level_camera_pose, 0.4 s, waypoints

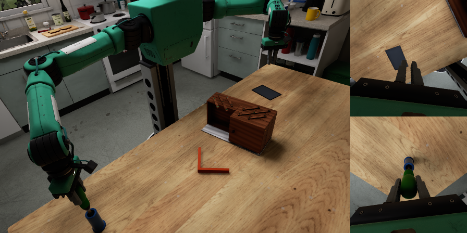R -354 582 387, 0 100 0, 5 0 -100, 34. L 442 521 1060, 0 100 0, -100 0 -2, 11. Base. Camera 1544, -6 61 79, 100 10 0
R411646347500600500505500400034 L610630515500600500400500498011 B500500500

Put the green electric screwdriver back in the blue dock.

R412654347500600500505500400000 L611630515500600500400500498011
